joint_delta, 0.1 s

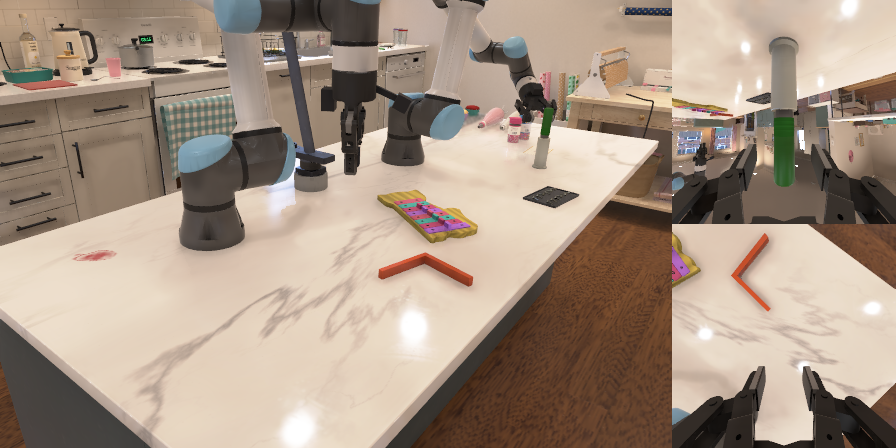R joints -17 -16 116 100 90 -47, 449 -401 262, 0 0 -100, 50 -86 0, 42. L joints -79 14 113 73 45 -153, 425 692 160, 58 -70 -42, 77 64 0, 60. Camera 979 -1115 516, -57 72 -39, 78 62 1

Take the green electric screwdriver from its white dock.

R501500500500500500500 L499500500500500501501
